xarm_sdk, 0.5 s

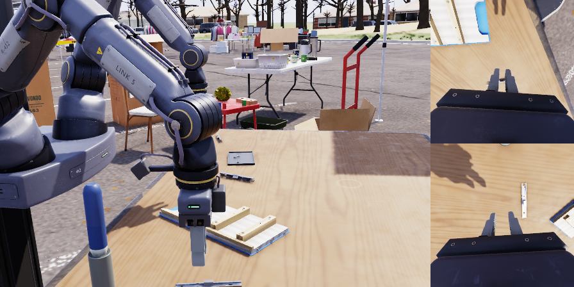R 569 -381 878, -1 0 -100, -19 98 1, 26. L 422 170 932, 0 0 -100, -76 64 0, 12. Base. Camera 738 -965 1231, -22 94 -27, 98 22 -4
right.set_servo_cartesian([568.5, -381.1, 878.2, 179.6, -0.7, -169.3])
right.set_gripper_position(204)
left.set_servo_cartesian([422.2, 170.1, 932.0, 179.9, -0.2, -130.1])
left.set_gripper_position(95)
base.move(0.0, 0.0, 0.0)

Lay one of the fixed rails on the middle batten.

right.set_servo_cartesian([580.0, -380.6, 849.6, 179.9, -0.4, -165.8])
left.set_servo_cartesian([422.0, 170.2, 932.0, 179.8, -0.3, -130.1])
base.move(0.1, 0.0, 0.0)
